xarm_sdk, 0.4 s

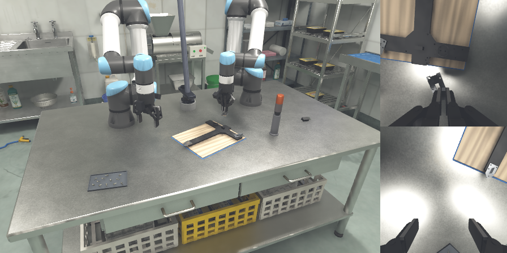R 379 -328 141, 0 0 -100, 77 64 0, 85. L 266 119 94, 0 1 -100, -90 -44 -1, 7. Camera 1451 -522 700, -82 31 -48, 35 94 0
right.set_servo_cartesian([378.8, -328.3, 141.3, 180.0, 0.0, 129.9])
right.set_gripper_position(850)
left.set_servo_cartesian([266.3, 119.3, 94.2, -179.5, 0.6, -63.9])
left.set_gripper_position(65)

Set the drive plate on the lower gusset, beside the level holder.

right.set_servo_cartesian([378.7, -328.4, 141.1, 179.9, -0.2, 129.8])
left.set_servo_cartesian([246.2, 55.5, 77.3, -180.0, 0.3, -71.5])
left.set_gripper_position(2)
